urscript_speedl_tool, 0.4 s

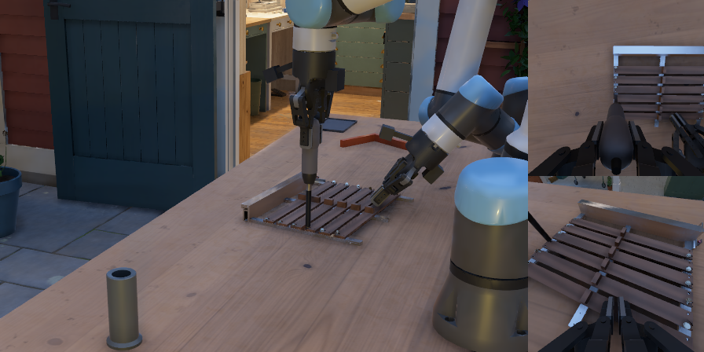R 245 474 1427, -64 76 7, 11 1 99, 6. L 89 319 1301, 0 100 -1, 50 1 87, 34. Camera 513, 0 29 96, 100 -1 0

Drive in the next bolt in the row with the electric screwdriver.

speedl(in_tool([0.000, 0.000, 0.000, 0.00, 0.00, 0.00]), a=5) # right
rq_move(231) # right
speedl(in_tool([0.000, 0.000, 0.009, 0.00, 0.00, 0.00]), a=5) # left
rq_move(183) # left
